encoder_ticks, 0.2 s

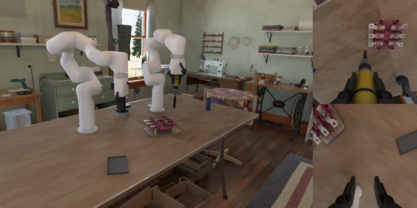R joints 19 -39 -5 150 -4 68 -14, 335 -267 990, 0 0 -100, 50 -87 0, 40. L joints 17 -24 8 124 3 82 1, 370 173 1080, -5 2 -100, -38 -92 0, 36. Camera 1310 -1024 1345, -66 70 -28, 72 69 3
2268,1605,1986,3756,2006,2826,1894,40,2237,1781,2141,3458,2088,2984,2059,36

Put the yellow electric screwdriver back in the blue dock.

2268,1605,1986,3756,2006,2827,1894,40,2212,1738,2088,3464,2064,3023,1990,20
